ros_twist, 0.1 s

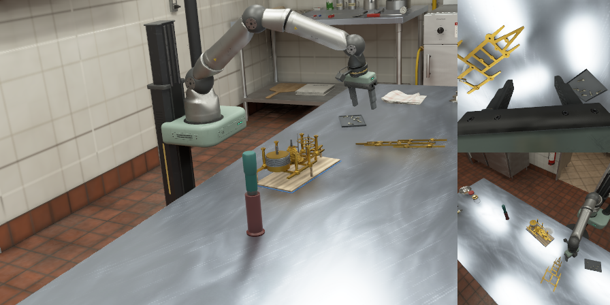R 693 75 894, 8 21 -97, -94 34 0, 72. Base. Camera 1361 -1894 1443, -51 80 -32, 85 51 -9

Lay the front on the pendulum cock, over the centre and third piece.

twist: {linear: {x: 0.112, y: -0.040, z: -0.049}, angular: {x: -0.14, y: -0.18, z: -1.12}}
gripper: {position: 0.072}
cmd_vel: {linear: {x: 0.000, y: 0.000}, angular: {z: 0.00}}
